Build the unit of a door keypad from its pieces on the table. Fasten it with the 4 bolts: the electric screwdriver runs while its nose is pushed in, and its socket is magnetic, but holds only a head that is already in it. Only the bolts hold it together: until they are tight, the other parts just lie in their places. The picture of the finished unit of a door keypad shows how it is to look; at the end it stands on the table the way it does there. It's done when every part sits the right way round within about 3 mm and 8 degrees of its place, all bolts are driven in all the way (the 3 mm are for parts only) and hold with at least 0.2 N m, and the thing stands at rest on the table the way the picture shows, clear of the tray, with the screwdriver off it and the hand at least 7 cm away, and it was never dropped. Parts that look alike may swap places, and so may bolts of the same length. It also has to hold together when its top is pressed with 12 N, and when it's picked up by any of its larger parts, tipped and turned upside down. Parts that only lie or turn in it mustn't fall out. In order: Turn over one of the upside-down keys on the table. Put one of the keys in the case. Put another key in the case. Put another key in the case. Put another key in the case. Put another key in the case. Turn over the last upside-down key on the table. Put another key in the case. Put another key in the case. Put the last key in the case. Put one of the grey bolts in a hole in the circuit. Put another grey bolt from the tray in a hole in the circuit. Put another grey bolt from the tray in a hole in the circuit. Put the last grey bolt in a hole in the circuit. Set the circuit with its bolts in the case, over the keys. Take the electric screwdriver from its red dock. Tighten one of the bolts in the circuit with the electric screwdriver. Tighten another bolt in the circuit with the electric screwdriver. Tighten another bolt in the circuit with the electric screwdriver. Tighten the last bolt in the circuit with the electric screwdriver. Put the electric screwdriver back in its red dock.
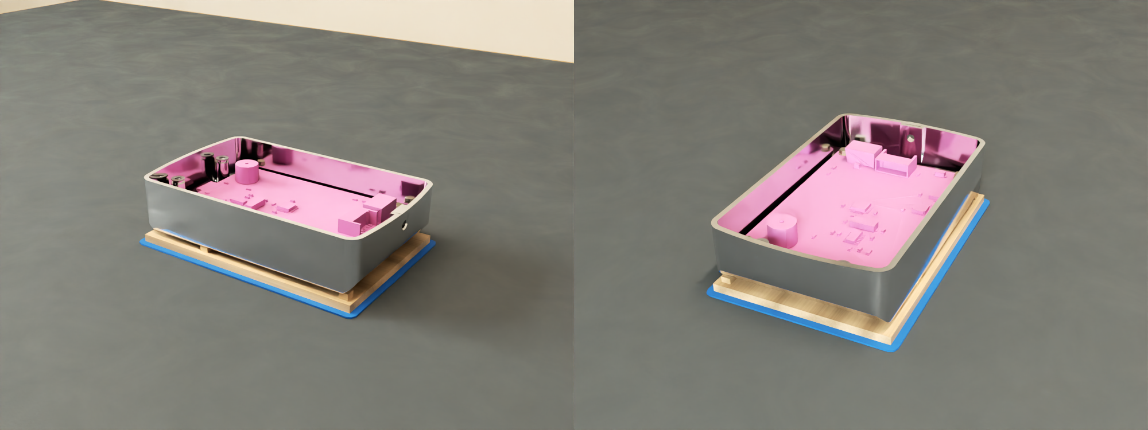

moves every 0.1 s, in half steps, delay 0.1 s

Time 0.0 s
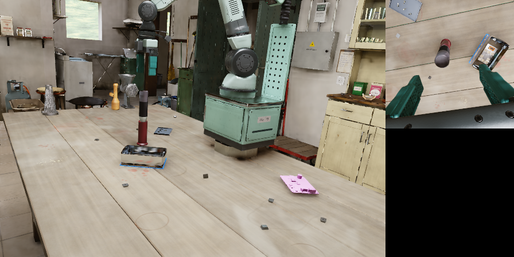C515 R455529547500600500558500418094e521423554

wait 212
R498502501
R490508500
R480516500500502500500
R463532500500506500500
R445544502500508500500
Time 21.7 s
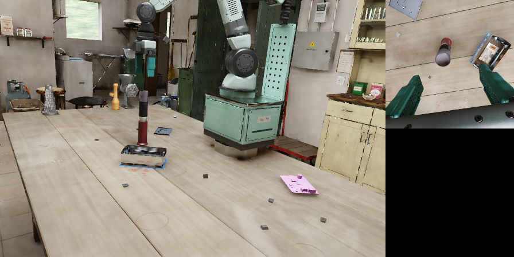C515 R452531547500600500557500418094e516426553

R435556505500510500500
R430562506500510500500
R430566506500510500500
R432566505500510503500
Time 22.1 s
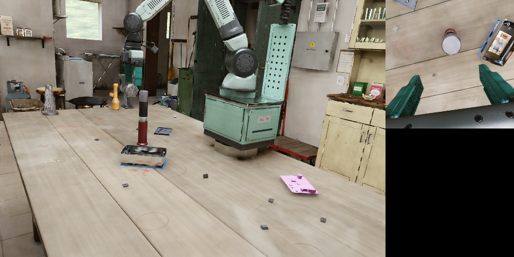C515 R438543548501600500551500414094e499435552

R434568503500510503500
R434570503500512500500
R435570505500512500500
R434574508501512502500
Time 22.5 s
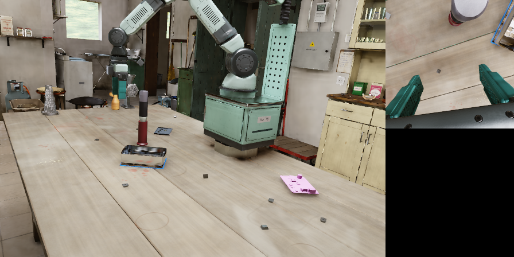C515 R424558549501600500544500410094e484449551

R437578511501512502500
R441582510500512503497
R448584510498512501500
R456584507500512500496
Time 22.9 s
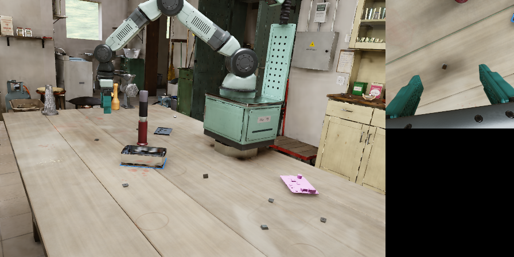C515 R411575551500600500535500406091e471466552

R466580507501512502500
R475572506500508503500
R484552504500504503500
R491534501500502500500
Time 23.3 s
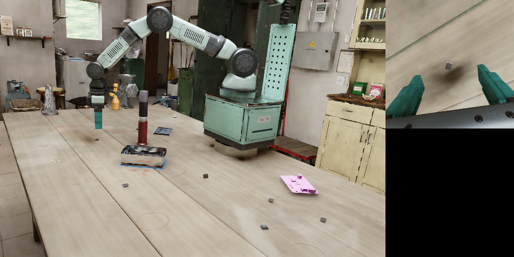C515 R404591552500600500529500404090e465480552

hold
R500506500
hold
hold
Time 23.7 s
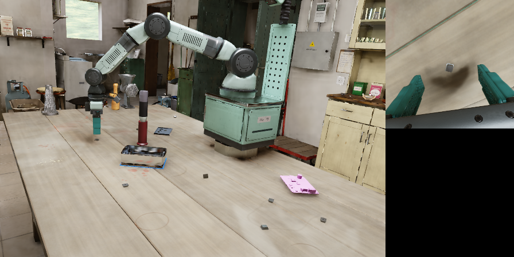C515 R403594552500600500528500404090e464482552

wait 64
R500500500500498500497
R498500501502492496500
R498502501503484488490
R498504501509472479500
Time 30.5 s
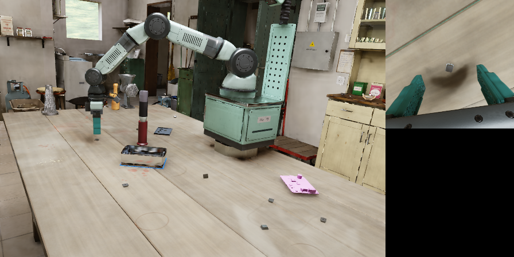C515 R403594553502600501532500405081e464484552

R500504500515460472490
R500504500518452467500
R500504500521450468491
R500504497525450470500
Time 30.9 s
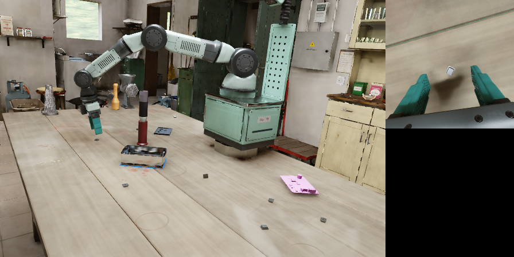C515 R403595553521597515558500419063e461500547

R500504497529450472490
R502504499531450475500
R500504500534450478490
R500504500536448482500
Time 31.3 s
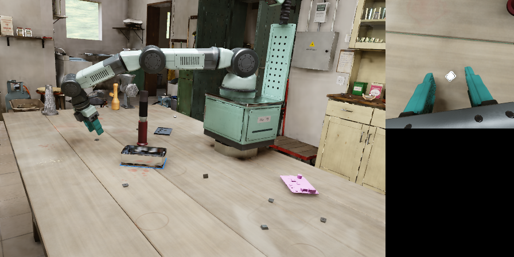C515 R403595552528585544584500446043e462521538

R500504500538450485491
R498504501538450488500
R501514504531458492500
R504528509519472496500
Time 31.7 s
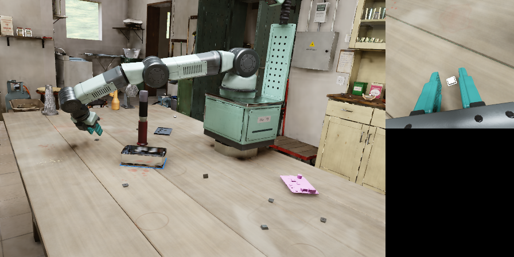C515 R403597552515566573598500480031e466523526

R504534512509490499500
R500524507
R498510501501500502503
R499506498
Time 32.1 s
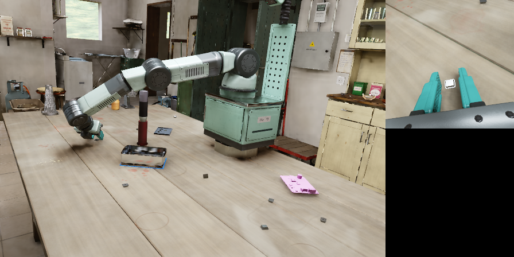C515 R403602554510561578599500488031e467527526

R500506500
R498502501500500500496
hold
hold
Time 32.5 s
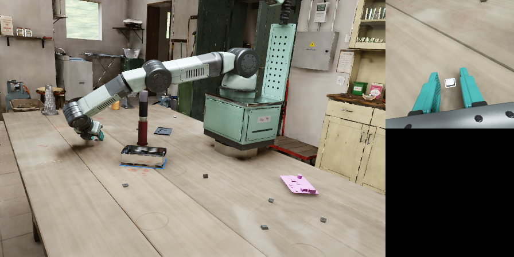C515 R403602554510561578599500488031e467528526

hold
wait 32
R500502500500498500484
hold
hold
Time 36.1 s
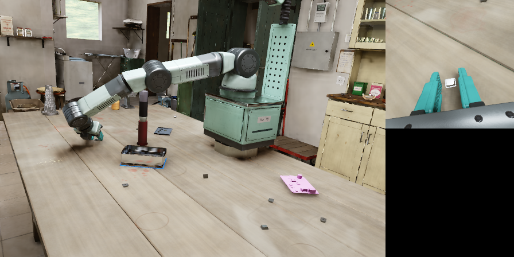C515 R403602554509561579599500488024e467528526

hold
R498502501500500500496
hold
R500502503498500501496
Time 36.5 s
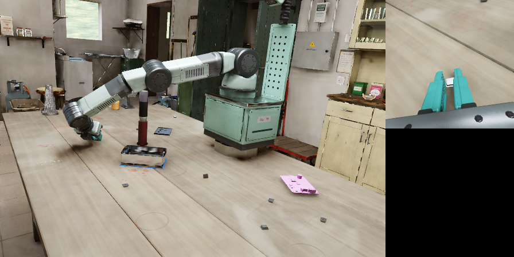C515 R403602554510561579599500488017e467528526

hold
hold
R500502500
hold
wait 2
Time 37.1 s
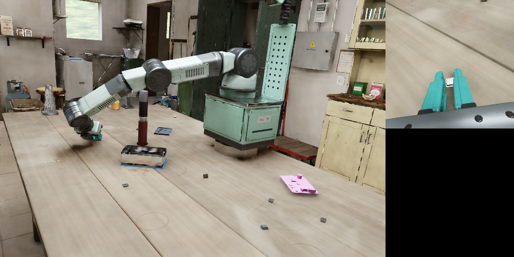C515 R403602554509562578599500488017e467527526

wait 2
R500500500
R498494501496500501500
R498488501487500502500
R500490503468500503500
R501496504452500505500
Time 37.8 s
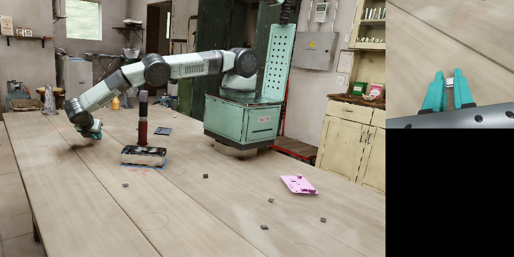C515 R403601555508573568599500488017e465516526

R501498504440500506500
R501498504436502507500
R500498503436502507500
R500500503434500508500
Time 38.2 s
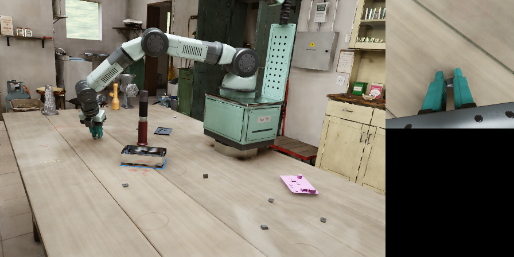C515 R403601556504594534599500488017e463493542

R500502503434500508500
R501504502434500508500
R500508500433500506500
R498508501433500506500
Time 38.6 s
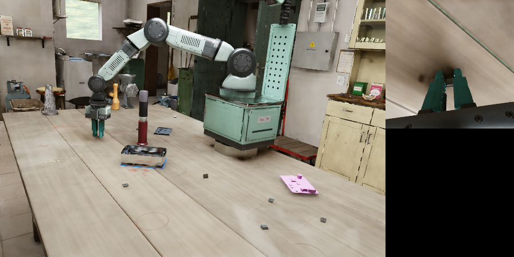C515 R403602555499599487599500488017e463488571

R498508501436500507500
R500506500446500507500
R500504500462500505500
R500502500475500503500
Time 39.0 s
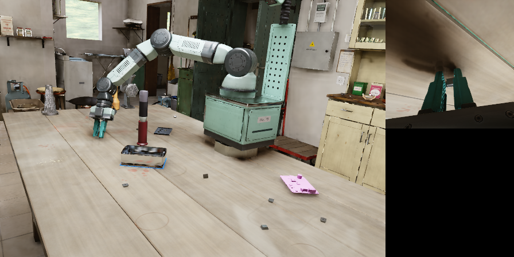C515 R403603556494587451599500488017e468500595

R500502497487500502500
R500502500496500501514
R501502502499500498513
hold
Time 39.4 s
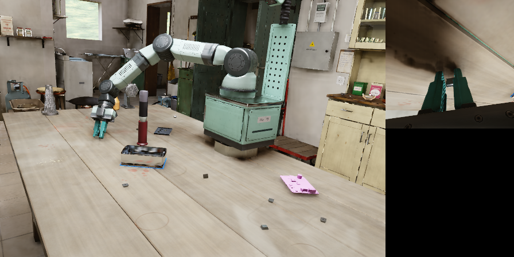C515 R403603555493584446599500488030e469502598

hold
hold
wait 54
R500492500
R500478500500502500500
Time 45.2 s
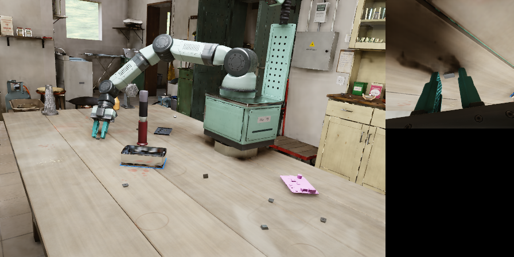C515 R403603555494584446599500488030e469502598

R498474501507516500500
R498482501515536497500
R499492498518552494500
R500500500521562492500
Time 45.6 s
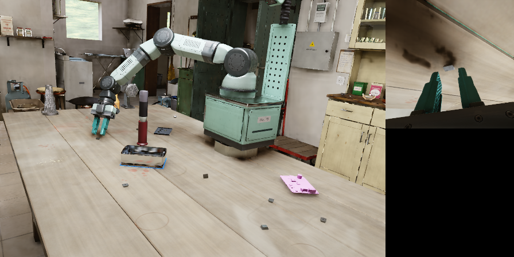C515 R403599556486587454596500471030e470490594

R502504499522564489500
R500504500521566485503
R501504502520566483500
R500502500519566482500
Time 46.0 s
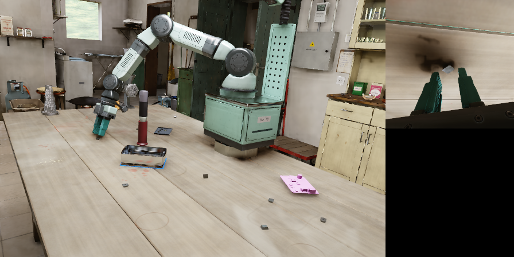C515 R403600556478595479567500426033e466480573

R500504500515566480496
R497502500511566477495
R499502498510566476500
R500502497507566475500
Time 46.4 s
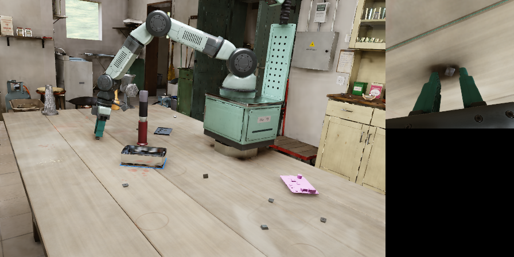C515 R403600555488599497524500403028e464482551

R502512499504556478500
R500524500501542484500
R500526500501524492500
R500520500
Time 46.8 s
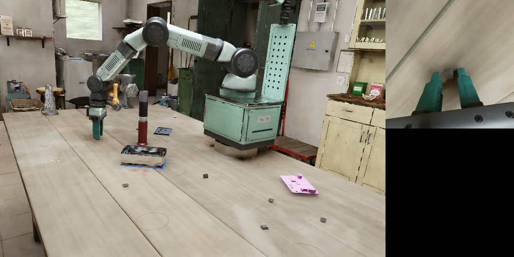C515 R403604555499600500493500400028e463490545

R500510500
R500506500
R500506500
hold
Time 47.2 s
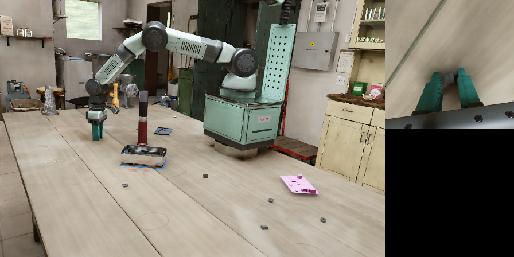C515 R403605555500600500492500400028e462491545

R500504500
R500504500500500500500
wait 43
R500500500
R503496500
hold
R501496502
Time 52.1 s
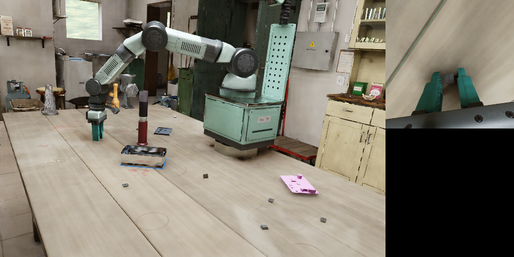C515 R403605555500600500492500400028e463491545

hold
hold
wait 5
R500500500500500500483
hold
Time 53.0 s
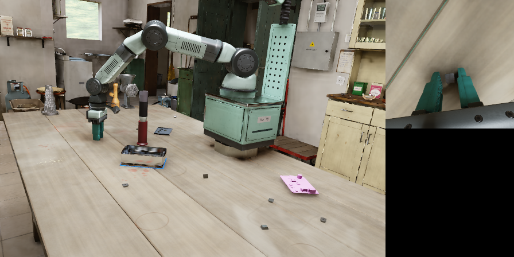C515 R403604556500600500492500400028e463491545

hold
hold
hold
hold
R500500500500500500496
R500500500500500500505
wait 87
R499492498
